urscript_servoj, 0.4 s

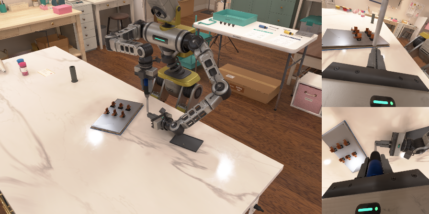R joints 91 -12 -83 75 -89 98 -103, 369 141 986, -2 0 -100, -18 98 0, 31. L joints 42 57 -82 83 -15 64 -125, 360 149 818, -9 -99 -12, -100 9 0, 2. Torso joints 395. Base. Camera 1246 1035 1683, -62 -56 -54, -67 74 0
servoj([1.5949, -0.2019, -1.4401, 1.3149, -1.5604, 1.7037, -1.8010]) # right
rq_move(183) # right
servoj([0.7248, 0.9905, -1.4256, 1.4405, -0.2558, 1.1184, -2.1855]) # left
rq_move(251) # left
set_torso([0.395])
set_base([0.000, 0.000, 0.0000])

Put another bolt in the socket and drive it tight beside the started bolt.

servoj([1.5873, -0.1839, -1.4435, 1.3657, -1.5606, 1.7003, -1.7686]) # right
rq_move(255) # right
rq_move(255) # left
set_base([0.000, 0.000, -0.0003])
